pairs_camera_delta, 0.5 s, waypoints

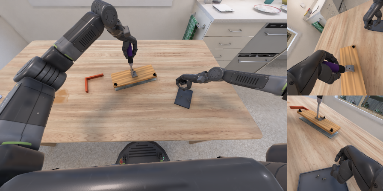R 239 -51 649, -28 63 72, -54 -73 43, 2, tips 17 35 106, 18 59 107, 6 43 74, -10 40 66, -22 39 60. L -79 -230 555, -11 58 80, -70 53 -48, 23, tips 15 -27 124, 24 -65 125, 7 -64 125, -10 -43 56, -22 -42 51. Base. Head -3 53. Camera 556, 0 -53 -85

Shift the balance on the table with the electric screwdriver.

R: position x=+0 y=+0 z=-1 grip=-1 thumb thumb_x=+0 thumb_y=+0 thumb_z=+0 index index_x=+0 index_y=+0 index_z=+0 middle middle_x=+0 middle_y=+0 middle_z=+0 ring ring_x=+0 ring_y=+0 ring_z=-1 little little_x=+0 little_y=+0 little_z=+0 | L: position x=+1 y=-17 z=-27 rotation rx=+0.3 ry=+0.0 rz=+0.0 grip=-15 thumb thumb_x=+4 thumb_y=-25 thumb_z=-8 index index_x=-2 index_y=+14 index_z=-5 middle middle_x=+0 middle_y=+5 middle_z=-2 ring ring_x=+0 ring_y=+0 ring_z=-1 little little_x=+0 little_y=+0 little_z=+0 | base forward=+0 left=+0 turn_left=+0.0
